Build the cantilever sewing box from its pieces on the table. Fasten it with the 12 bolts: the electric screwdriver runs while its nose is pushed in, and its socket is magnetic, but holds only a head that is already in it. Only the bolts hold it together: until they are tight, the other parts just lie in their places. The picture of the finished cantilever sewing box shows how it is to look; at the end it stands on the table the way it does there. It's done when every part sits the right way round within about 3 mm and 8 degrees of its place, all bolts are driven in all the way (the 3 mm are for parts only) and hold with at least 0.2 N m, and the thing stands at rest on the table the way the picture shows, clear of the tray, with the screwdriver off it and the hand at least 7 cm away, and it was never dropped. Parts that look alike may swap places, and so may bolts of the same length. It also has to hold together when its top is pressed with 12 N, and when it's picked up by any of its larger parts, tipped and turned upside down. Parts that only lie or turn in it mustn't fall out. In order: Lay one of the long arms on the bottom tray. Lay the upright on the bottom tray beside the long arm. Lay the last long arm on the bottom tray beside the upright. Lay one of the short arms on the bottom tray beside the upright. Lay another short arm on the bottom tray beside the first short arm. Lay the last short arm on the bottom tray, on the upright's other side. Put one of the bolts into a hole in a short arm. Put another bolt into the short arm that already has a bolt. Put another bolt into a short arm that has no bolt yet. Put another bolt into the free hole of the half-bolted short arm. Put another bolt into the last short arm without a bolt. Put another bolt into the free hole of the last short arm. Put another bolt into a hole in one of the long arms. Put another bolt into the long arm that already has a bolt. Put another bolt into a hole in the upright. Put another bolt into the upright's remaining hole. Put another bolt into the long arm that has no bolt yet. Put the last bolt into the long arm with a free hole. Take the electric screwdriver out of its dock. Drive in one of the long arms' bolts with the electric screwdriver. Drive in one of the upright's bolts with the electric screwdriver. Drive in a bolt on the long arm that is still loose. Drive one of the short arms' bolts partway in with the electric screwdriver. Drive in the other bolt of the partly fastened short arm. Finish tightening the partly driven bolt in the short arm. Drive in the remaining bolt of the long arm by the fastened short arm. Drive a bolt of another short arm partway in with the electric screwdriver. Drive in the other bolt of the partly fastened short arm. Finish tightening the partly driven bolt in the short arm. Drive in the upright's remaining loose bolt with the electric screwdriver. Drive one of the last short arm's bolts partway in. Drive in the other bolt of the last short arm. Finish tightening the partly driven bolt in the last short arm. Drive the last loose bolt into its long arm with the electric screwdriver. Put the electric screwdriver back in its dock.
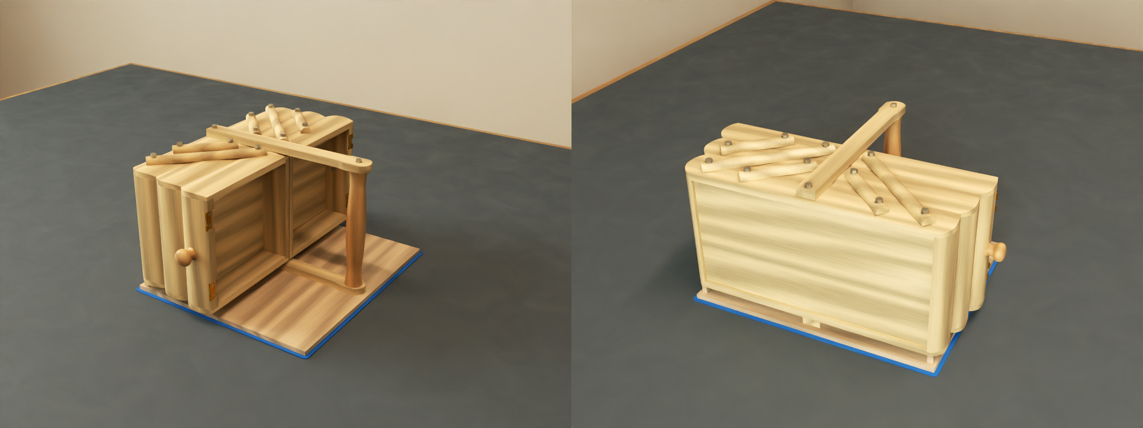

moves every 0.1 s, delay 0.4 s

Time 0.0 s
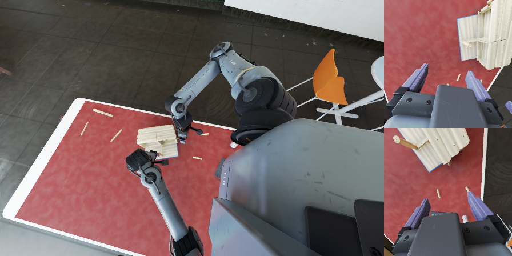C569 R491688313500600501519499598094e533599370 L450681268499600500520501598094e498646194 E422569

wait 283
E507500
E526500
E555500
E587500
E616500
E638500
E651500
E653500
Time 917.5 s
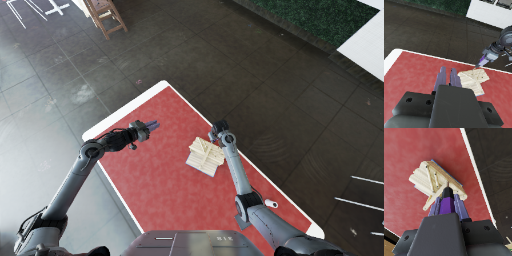C568 R536710311502600500591498541032e556650224 L453658320560552560570500429013e377628212 E500569

hold
hold
hold
hold
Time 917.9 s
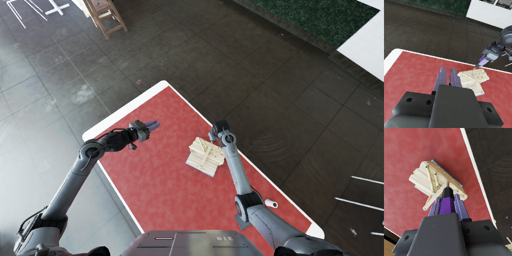C568 R536710311502600500591498541032e556650224 L453658320560552560570500429013e377628212 E500569

hold
hold
hold
hold
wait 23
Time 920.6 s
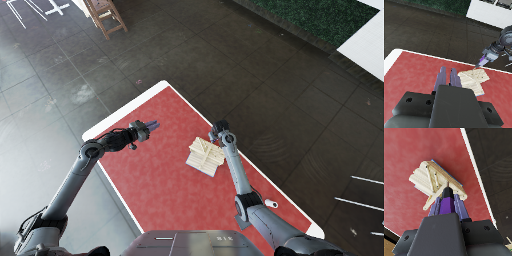C568 R536710311502600500591498541032e556650224 L453658320560552560570500429013e377628212 E500569

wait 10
R499504498
R500501499
R498496501
R492490505499504501500
R484485509500508501500
R472480516500512503500
R467483517500515502500
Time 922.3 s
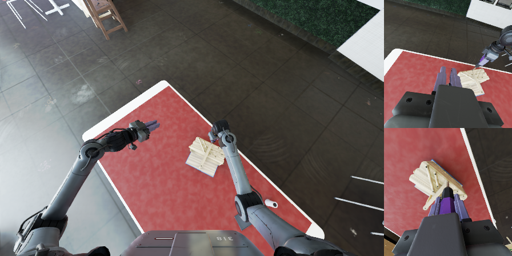C569 R537710309502600500590499543032e558651223 L454659317559552561572500430013e380629207 E500569

R473488514500513500500
R482492509500509500500
R492496504500505500500
hold
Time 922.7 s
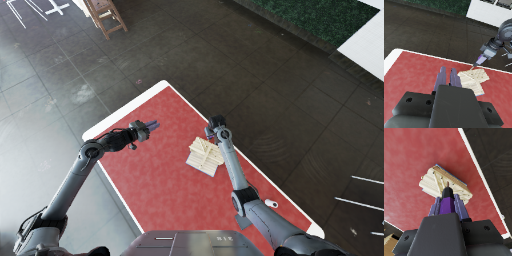C569 R528705313500600499596500529032e555650227 L454659317559552561572500430013e380629207 E500569

hold
hold
hold
hold
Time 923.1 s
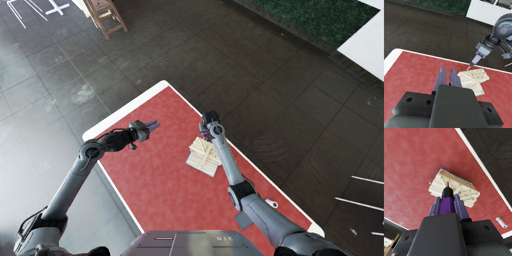C569 R521702317500600499598500518032e551647233 L454659317559552561572500430013e380629207 E500569

R500499500
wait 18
R500499500500501500500
R500500500500503500500
R501501499500506500500
R501502499500511499500
R502503499500514499500
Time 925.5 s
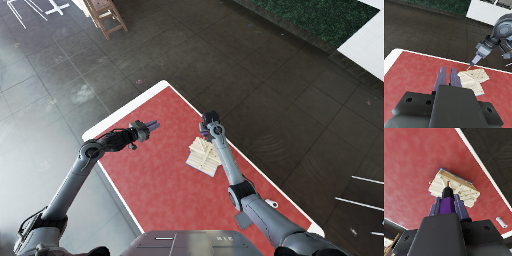C569 R521702317500600499598500518032e551647233 L454659317559552561572500430013e380629207 E500569

R502503499500515500500
R502504498500515500500
R501504498500513500500
R501505498500510500500
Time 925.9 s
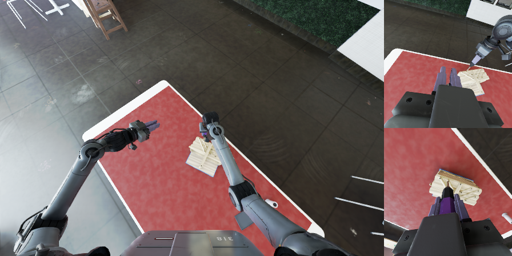C569 R521703316501600499600499505032e552648233 L454659317559552561572500430013e380629207 E500569

R501504499500506500500
R500503499
R500501500
hold
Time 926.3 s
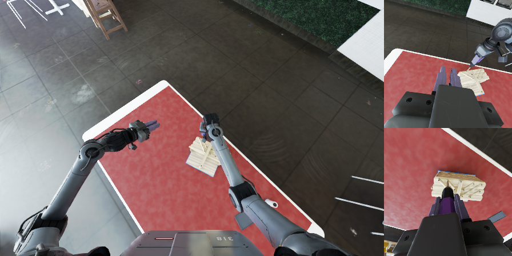C569 R522705316501600498599499484032e552648232 L454659317559552561572500430013e380629207 E500569

hold
R500499500
hold
hold
